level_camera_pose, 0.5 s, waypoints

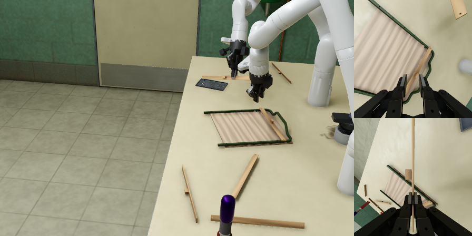R 285 736 1781, -10 87 -48, 69 41 60, 3. L 355 730 1539, 17 92 35, 70 -36 62, 26. Camera 884, 1 48 88, 100 -3 0
R571684695490587452569541560003 L589682635517592535570464562026

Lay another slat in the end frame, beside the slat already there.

R579678661490576435528565571000 L575672632514579560530439573026
